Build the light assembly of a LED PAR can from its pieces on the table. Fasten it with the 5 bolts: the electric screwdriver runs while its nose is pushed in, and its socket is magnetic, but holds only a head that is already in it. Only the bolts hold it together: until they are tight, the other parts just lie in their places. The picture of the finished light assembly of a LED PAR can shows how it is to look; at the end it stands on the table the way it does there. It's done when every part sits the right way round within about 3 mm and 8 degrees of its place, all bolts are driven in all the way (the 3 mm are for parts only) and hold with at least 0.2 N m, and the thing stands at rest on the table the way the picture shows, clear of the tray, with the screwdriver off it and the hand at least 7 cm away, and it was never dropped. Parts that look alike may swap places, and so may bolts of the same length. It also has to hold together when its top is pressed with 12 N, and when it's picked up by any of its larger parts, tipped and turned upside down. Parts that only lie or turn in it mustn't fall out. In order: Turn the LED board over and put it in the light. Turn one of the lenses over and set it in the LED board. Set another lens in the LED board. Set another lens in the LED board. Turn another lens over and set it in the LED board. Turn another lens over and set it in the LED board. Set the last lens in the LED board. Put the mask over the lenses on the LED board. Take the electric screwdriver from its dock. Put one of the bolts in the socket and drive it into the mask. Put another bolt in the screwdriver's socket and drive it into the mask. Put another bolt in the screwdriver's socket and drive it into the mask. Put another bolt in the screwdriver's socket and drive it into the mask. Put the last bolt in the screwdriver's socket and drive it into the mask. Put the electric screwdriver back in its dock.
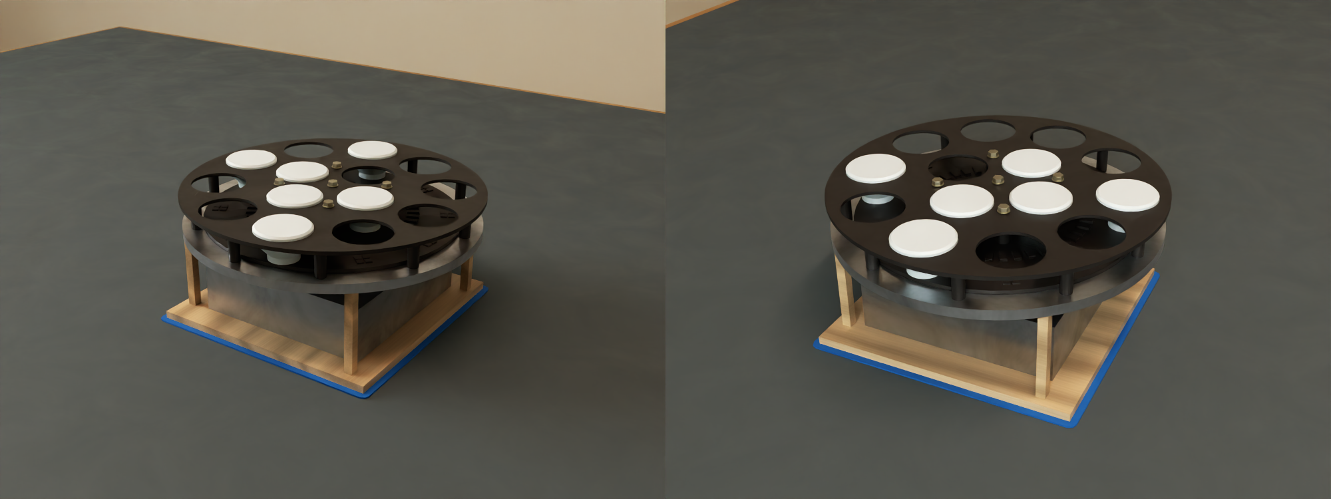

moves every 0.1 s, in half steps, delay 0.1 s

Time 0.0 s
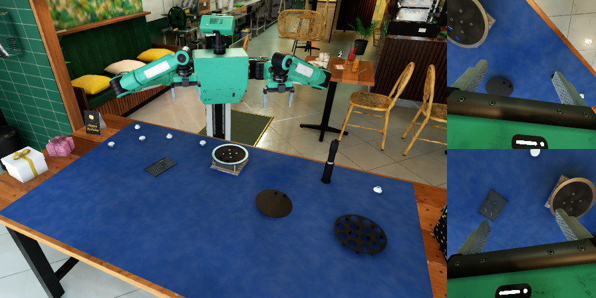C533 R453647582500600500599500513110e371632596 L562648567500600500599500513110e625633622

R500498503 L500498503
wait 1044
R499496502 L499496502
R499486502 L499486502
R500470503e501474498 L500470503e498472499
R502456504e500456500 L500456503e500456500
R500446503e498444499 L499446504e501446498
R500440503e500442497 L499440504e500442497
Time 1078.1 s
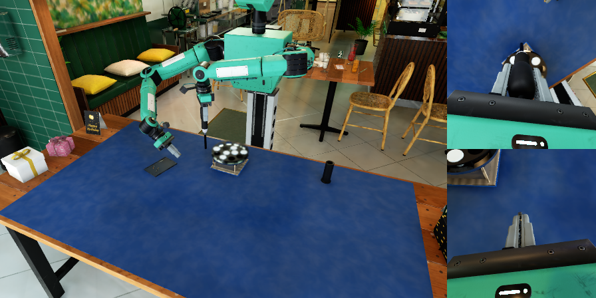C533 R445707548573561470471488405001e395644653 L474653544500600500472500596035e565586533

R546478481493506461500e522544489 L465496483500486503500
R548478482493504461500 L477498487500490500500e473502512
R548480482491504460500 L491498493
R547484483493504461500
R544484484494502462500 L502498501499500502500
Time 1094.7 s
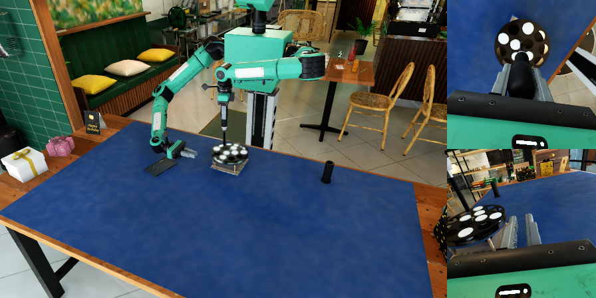C533 R465700540592503461461500408014e409665648 L499660563500600500515500599035e583587527

L502502501
hold
L504500501
L503502502
L503506502
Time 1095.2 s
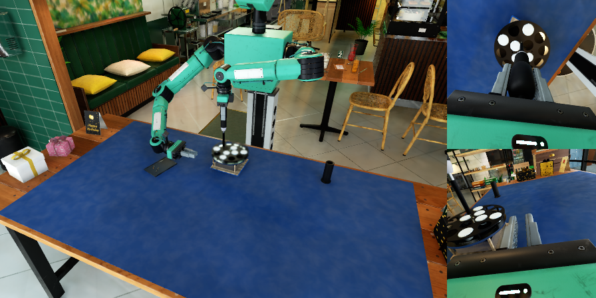C533 R465700540592503461461500408014e409665648 L499661563500600500515500599035e583587527

L503508502
L503508500
L503508500
L502506501
L503506502e497500500
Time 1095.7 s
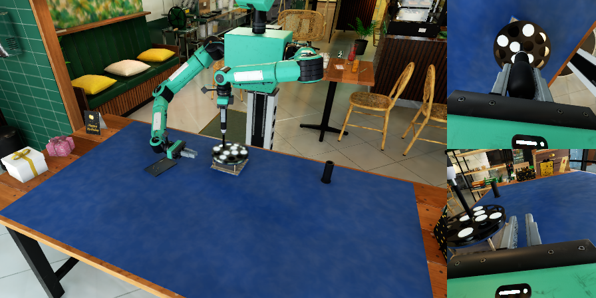C533 R465700540592503461461500408014e409665648 L499664563500600500515500599035e582589527

L503504502
L503502502
L503502502
L503502502
L503502502
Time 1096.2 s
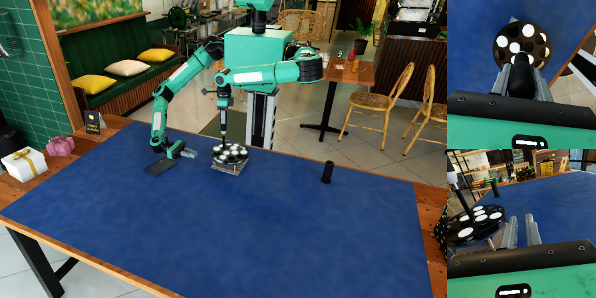C533 R465700540592503461461500408014e409665648 L499666563500600500515500599035e582589527

L503496502
hold
hold
hold
hold
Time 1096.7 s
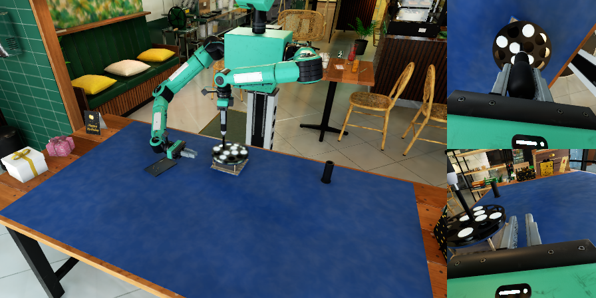C533 R465700540592503461461500408014e409665648 L499666563500600500515500599035e582589527

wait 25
L504500501
L504504501
L503510502
L502510501
hold
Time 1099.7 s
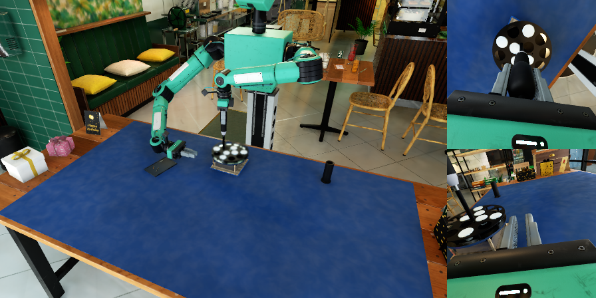C533 R465700540592503461461500408014e409665648 L499667563500600500515500599035e582590527

hold
hold
hold
hold
L504506501e504526495
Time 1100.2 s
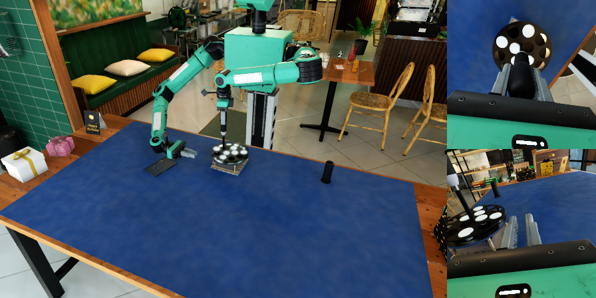C533 R465700540592503461461500408014e409665648 L498667563500600500515500599035e582590527

L503508502
hold
R500500503500500503500 L504508501
R493500505499500507500
R485502509498500516500
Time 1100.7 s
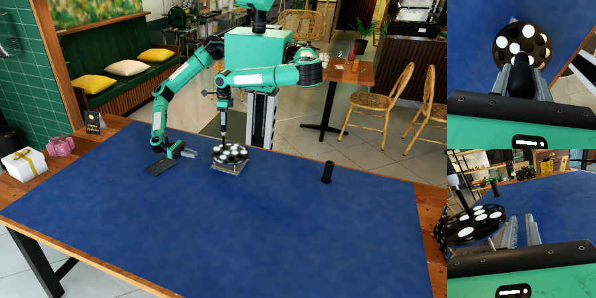C533 R464700540592505461461499408014e409664649 L498667563500600500515500599035e582592527

R475506516493498528500 L503508502
R465510521493496538500
R460514524492494545500 L503508502
R454516525493492548500 L504510501
R454518525494490546500
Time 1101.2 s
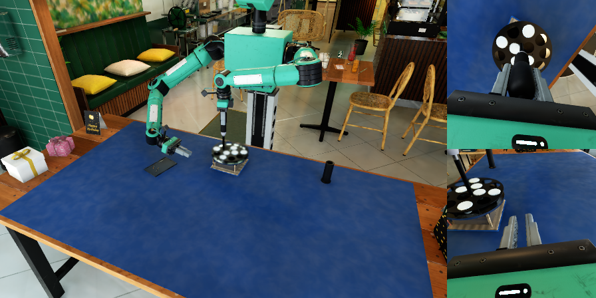C533 R454703545587533464468481407014e401654653 L498667563500600500515500599035e582593527

R456518526494488546500
R456518526494488546500
R453518527495486547500
R453518529497484546500
R453516529498482544500
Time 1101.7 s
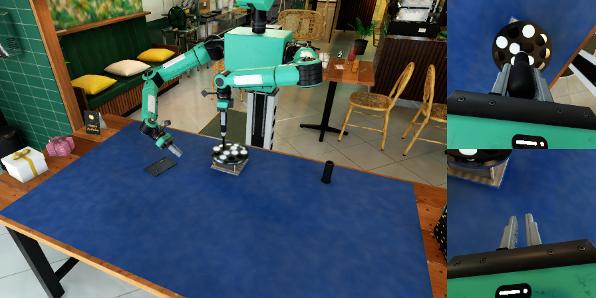C533 R442709552570565471491467406014e395643656 L498668563500600500515500599035e582593527

R453518529499480546500
R452518528501480544500
R455520528502478542500e489468491 L504510501
R452522528503476544500
R452520528505476542500
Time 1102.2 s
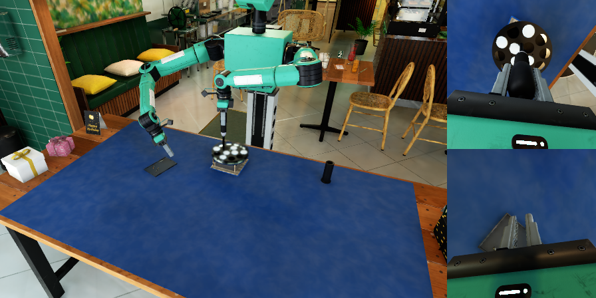C533 R429714560544588482523470407014e391634656 L498668563500600500515500599035e582593527

R453520529508476542500
R455522528508474542500
R457526525509474540500
R460528522511476537500
R468528518511480532500
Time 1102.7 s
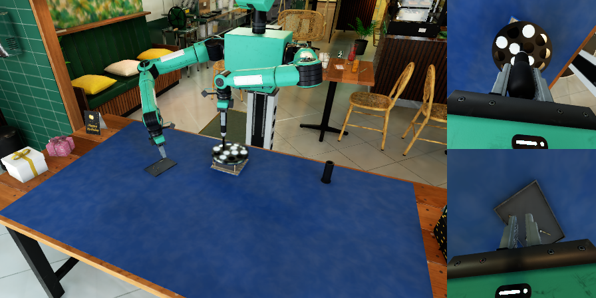C533 R417721566515599494549487414014e391631654 L498668563500600500515500599035e582593527

R480522512508484525500 L503510502
R491514508506490515500
R498504503
R499500502
hold
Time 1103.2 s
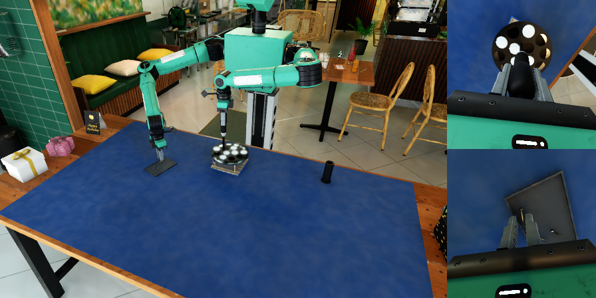C533 R413725568500600500558500419014e392632650 L498668563500600500515500599035e582593527

hold
hold
L504510501
hold
hold
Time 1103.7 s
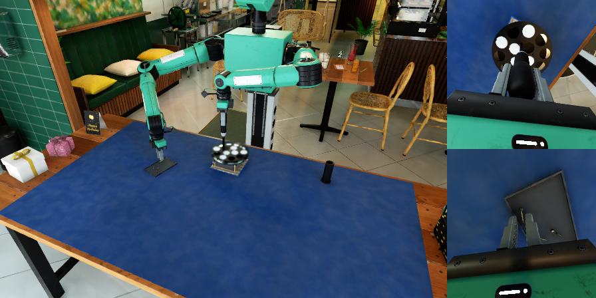C533 R413725568500600500558500419014e392632650 L498668563500600500515500599035e582593527

hold
hold
hold
hold
L503510502
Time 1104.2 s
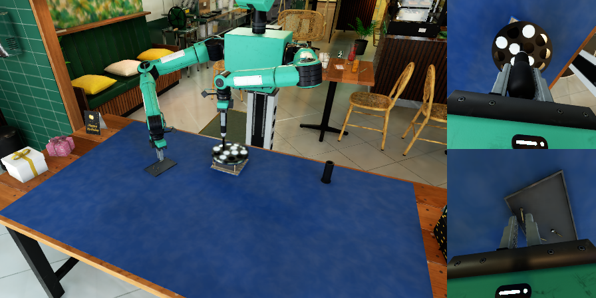C533 R413725568501600500558500419014e392632650 L498668563500600500515500599035e582594527

hold
hold
hold
hold
L504510501
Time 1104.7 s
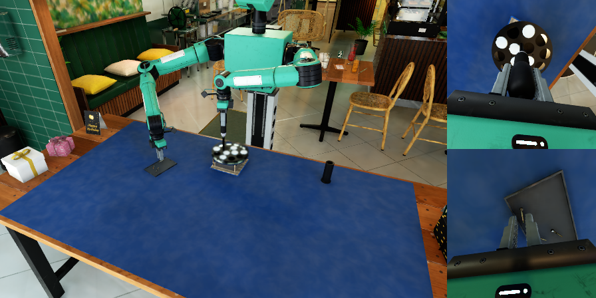C533 R413725568501600500558500419014e392632650 L498669563500600500515500599035e582594527

hold
hold
hold
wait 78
R503498500500500500486
R504498501
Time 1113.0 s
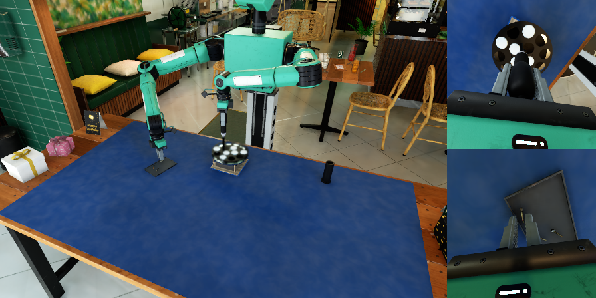C533 R413725568501600500558500419014e392632650 L498669563500600500515500599035e582594527

R508500503
R509502505
R511502506
R512502504
R509502505
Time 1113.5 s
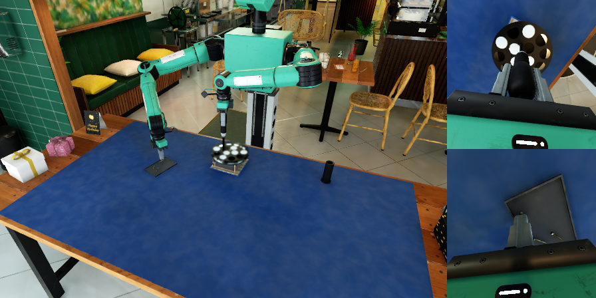C533 R415726569501600500558500419000e392632651 L498669563500600500515500599035e582594527

R508504503
R506504502
R504504501
R502504501
R502504501
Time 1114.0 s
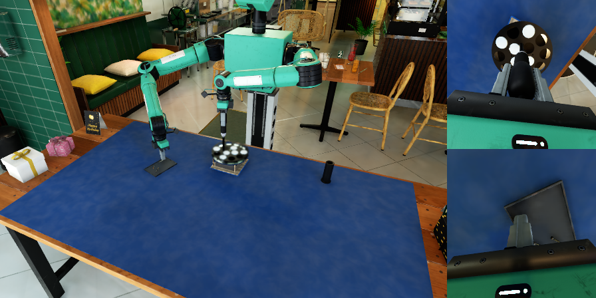C533 R416727569501600500558500419000e392633651 L498669563500600500515500599035e582594527

R503502500
R501502498
R502498501
hold
hold
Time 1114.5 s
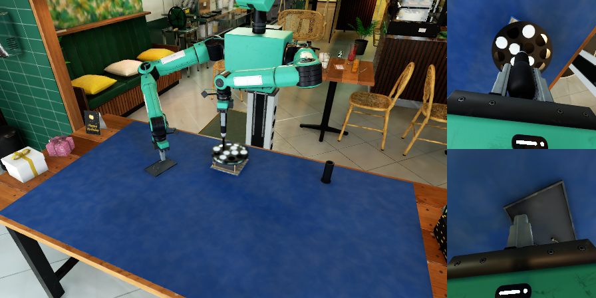C533 R416728569501600500558500419000e392633651 L498669563500600500515500599035e582594527

hold
hold
hold
hold
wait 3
R503498500
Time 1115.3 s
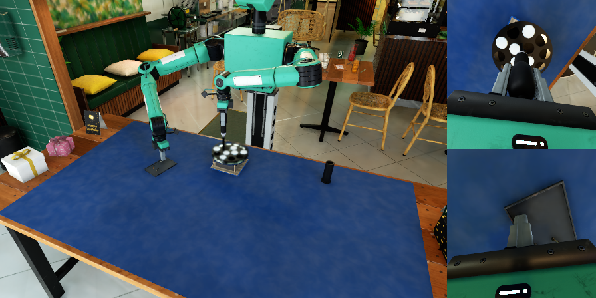C533 R416728569501600500558500419000e392633651 L498669563500600500515500599035e582594527

hold
R506500499
R509500502
R512500502
R513500503
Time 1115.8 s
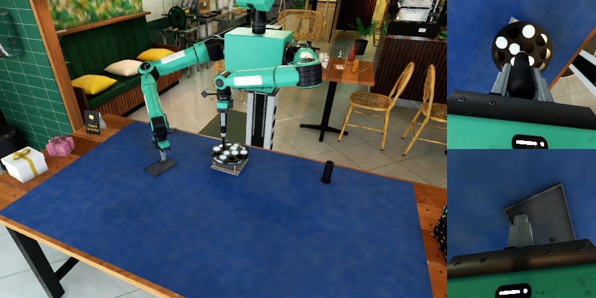C533 R417728569501600500558500419000e392633650 L498669563500600500515500599035e582594527

R513500503
R513500503
R513500503
R513500503
R513500503
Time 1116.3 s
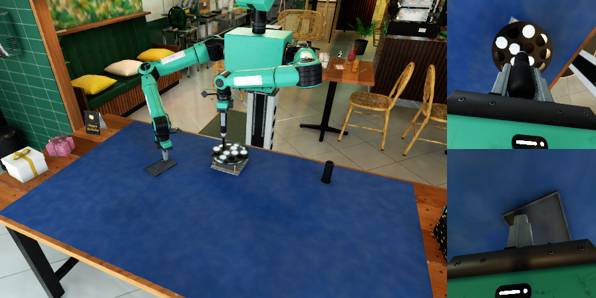C533 R420728570500600500558500419000e392634650 L498669563500600500515500599035e582594527

R514498501
R512496502
R504492501500500500514
R498488499
R494488498
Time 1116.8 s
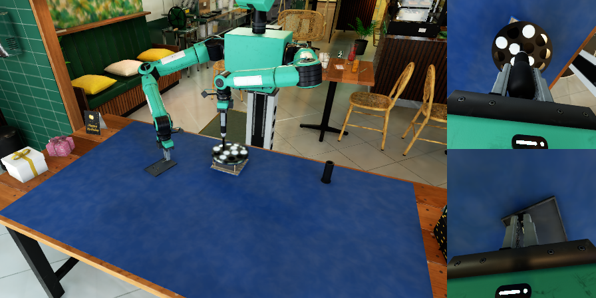C533 R421727570501600500558500419014e392633650 L498669563500600500515500599035e582594527

R489490494
R483492492500502503500
R486494492
R494496495
hold
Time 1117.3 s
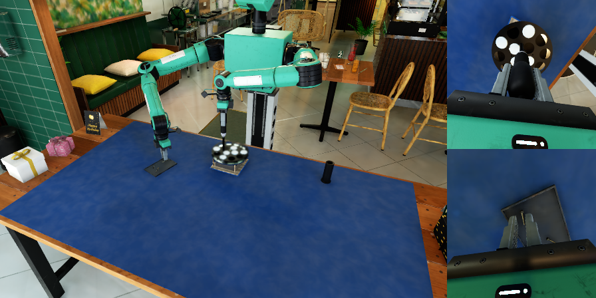C533 R418725568500600500557500418014e392633650 L498669563500600500515500599035e582594527

R500498500
hold
hold
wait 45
R503498500500500500496
R501500498
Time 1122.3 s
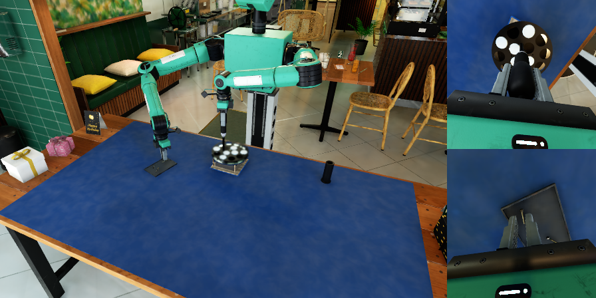C533 R418725568499600500557500418014e392633650 L498669563500600500515500599035e582594527

R501502498
R502504497
R502506497
R504506498
R503508500
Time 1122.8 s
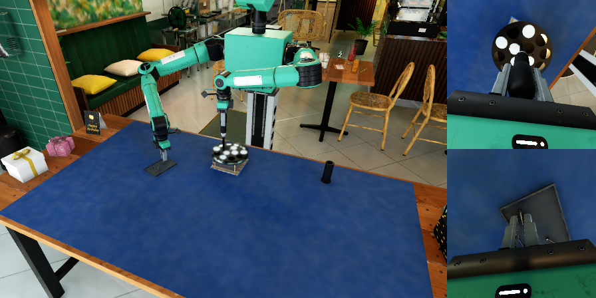C533 R418727568500600500557500418010e393633649 L498669563500600500515500599035e582594527

R503508500
R502508501
R502506501
R502504501
R502504501
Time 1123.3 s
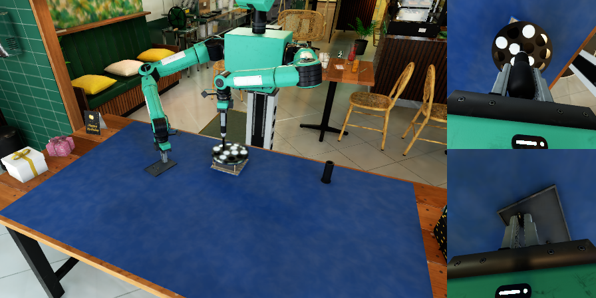C533 R418729567500600500557500418010e393634648 L498669563500600500515500599035e582594527

hold
R502502501
R502498501
hold
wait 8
R500498500500500500490
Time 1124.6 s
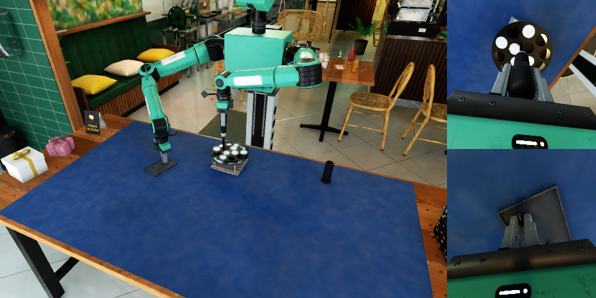C533 R418729567500600500557500418010e393635648 L498669563500600500515500599035e582594527

hold
hold
R503498500
hold
hold
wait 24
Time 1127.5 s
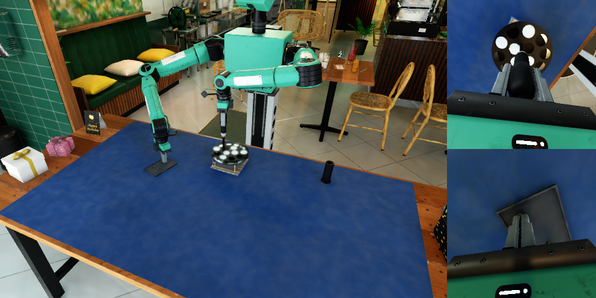C533 R418729567500600500557500418001e393635648 L498669563500600500515500599035e582594527

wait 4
R502496501 L504508501
R503490500498500499500 L504502501
R504484498498502496500 L503492500
R508472496496508489500 L500476497500496500500
R515464494492514481500 L491462493500492500500
R526460487490518471500 L475452483500484500500
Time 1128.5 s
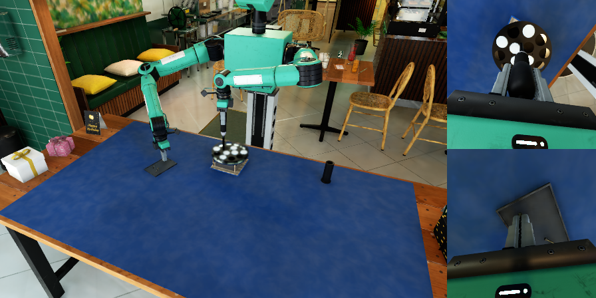C533 R419724566507600497553493415001e392633651 L497664562500600501512499599035e582592527

R534462483489522466500 L463458476500480500500
R539464477492524463500 L455466467499476502500
R541468474492524463500 L449472462499474502500
R542470472493524461500 L446474459499472502500
R543472475494524459500 L443476462500472500500
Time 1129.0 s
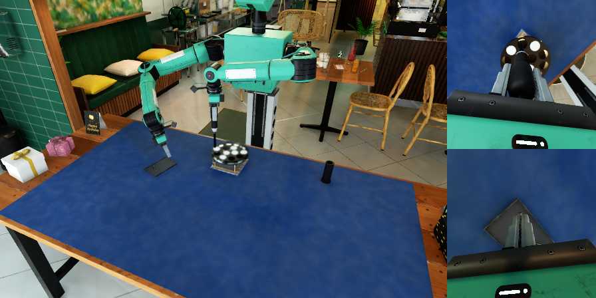C533 R429716560538591484528473408001e392635656 L485656553500600501490499599035e574589529

R546474475497522459500 L440478463499474502500
R548476475497520459500 L440482463499474502500
R548476472498520458500 L447488463499474502500
R545476472500520459500 L457492468500476500500
R546476475501518457500 L470496476499484502500
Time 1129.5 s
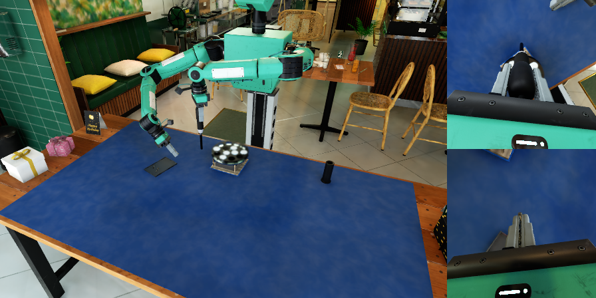C533 R440710553565571473497467406001e394642656 L469653543500600501466499594035e562589533

R547476476501516457500 L481496485499490502500
R547478476504516457500 L492496494
R548476475504514457500
R544478477505512455500e524540483
R543478478505510455500
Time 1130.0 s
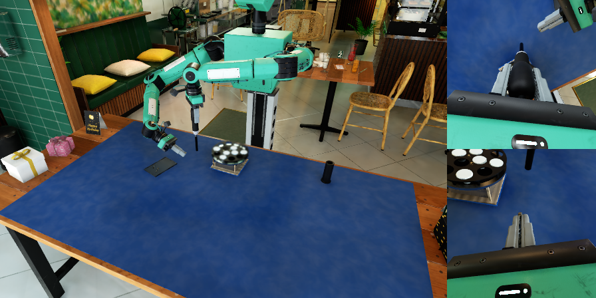C533 R451704547582545466475475407001e398650655 L466653540499600500462500593035e560589534

R543480478507508457500
R545482479507508457500
R543486481507506457500
R539488483507504462500
R530492488504502473500
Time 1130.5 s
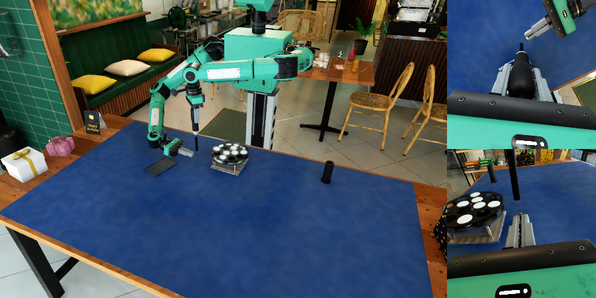C533 R462700541592510462462496408001e407663650 L466653540499600500462500593035e560589534

R519494492502502484500
R511496499502500491500
hold
hold
hold
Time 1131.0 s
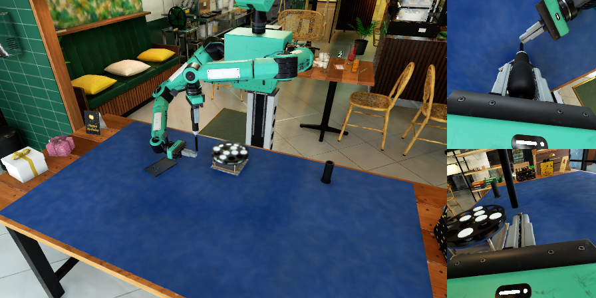C533 R465700540592503461461500408001e410666649 L466653540499600500462500593035e560589534

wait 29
L500498500
L494504498
L491508498
R502496501 L496506499
hold
L504500501
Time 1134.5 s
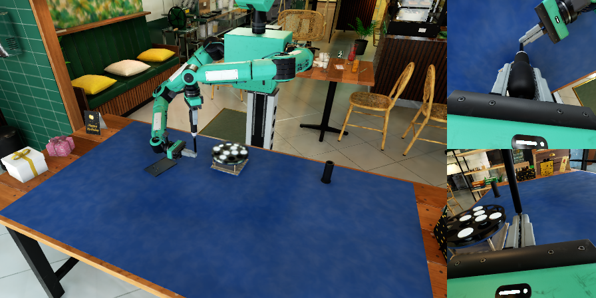C533 R465700540592503461461500408001e410666649 L464655540500600500462500593035e558590535

hold
L503500502
L503502502500504500500
L503502502499518502500
L505502504499532502500
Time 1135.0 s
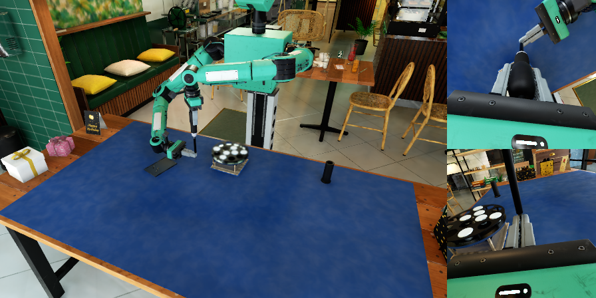C533 R465700540592503461461500408001e409666649 L465655540499600500465500594035e558591535

L503500502500536500500
L503500502500536500500
L503500502500536500500
L504500501500538500500
L503500500500538500500
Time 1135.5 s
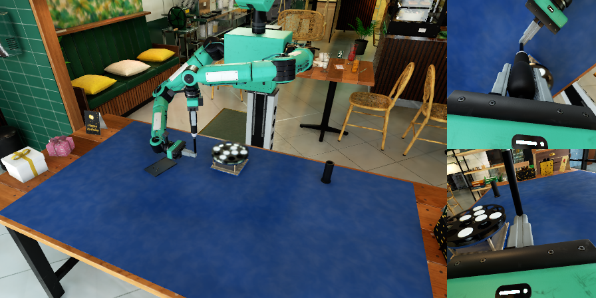C533 R465700540592503462461500408000e409666649 L465656540499600500497500600035e558592534

L503500500500536500500
L502500501500536500500
L503500502500526500500
L503498502500498500500
L503498502502480501500
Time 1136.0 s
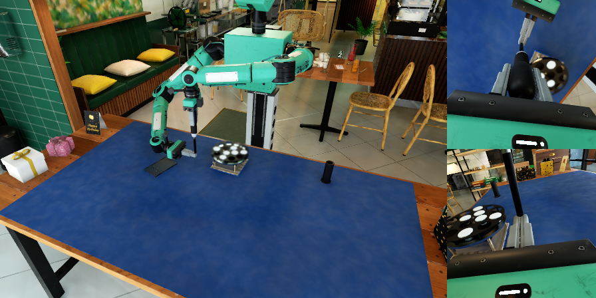C533 R465700540592503461461500408001e409666649 L465656540499600500524500597035e558593534

L503498502502482501500
hold
hold
hold
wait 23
R503498500500500500514
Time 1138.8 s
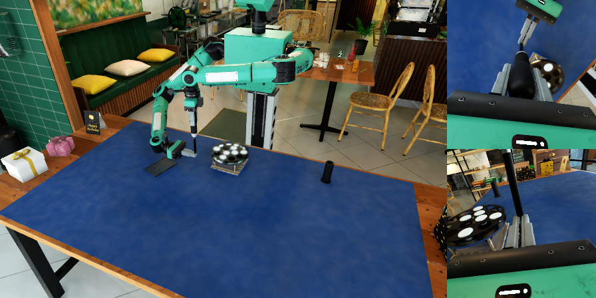C533 R465700540592503462461500408001e409666649 L465656540499600500514500599035e558593534

R503498500500500500512
hold
R503498502
hold
hold
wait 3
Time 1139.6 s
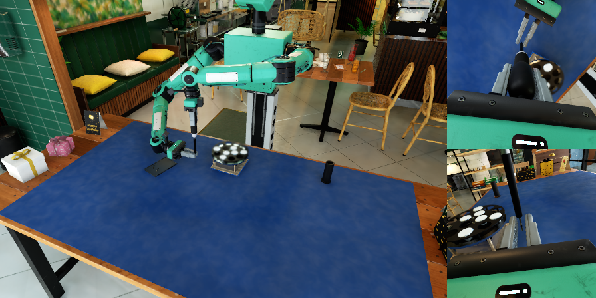C533 R465700539592503462461500408013e410666649 L464656540499600500514500599035e558593534

hold
hold
hold
hold
hold
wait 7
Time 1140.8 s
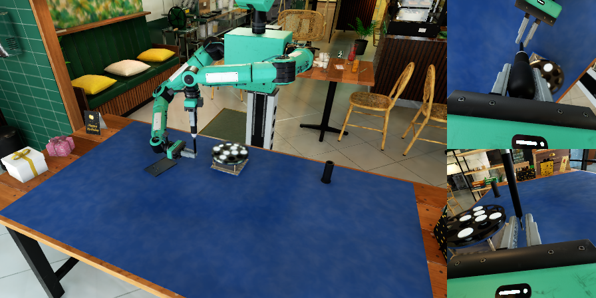C533 R465700539592503462461500408013e410666649 L465656540499600500514500599035e558593534

hold
hold
hold
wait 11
L506494499
L511494499
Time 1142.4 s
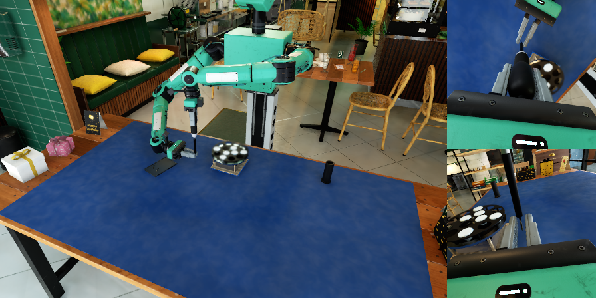C533 R465700539592503462461500408013e410666649 L465656540499600500514500599035e558593534

L521494499e514492496
L540494504
L556494514
L570494528
L576496540
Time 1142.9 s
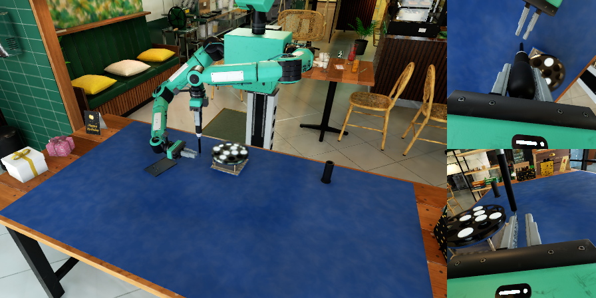C533 R465700539592503462462500408013e409666649 L472656541499600500514500599035e565591532

L582498545
L582500545
L583502543
L583502543
L583500543
